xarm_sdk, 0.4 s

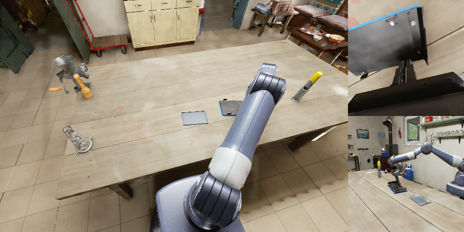R 450 -462 42, -26 7 -96, -25 -97 -1, 6. Base. Camera 15 132 690, 60 -16 -78, -25 -97 0
arm.set_servo_cartesian([450.3, -461.9, 42.2, -179.6, 15.8, -14.3])
arm.set_gripper_position(46)
base.move(0.0, 0.0, 0.0)

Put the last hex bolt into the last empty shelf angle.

arm.set_servo_cartesian([449.9, -461.2, 32.1, -179.9, 15.7, -14.7])
arm.set_gripper_position(0)
base.move(0.0, -0.1, 0.0)
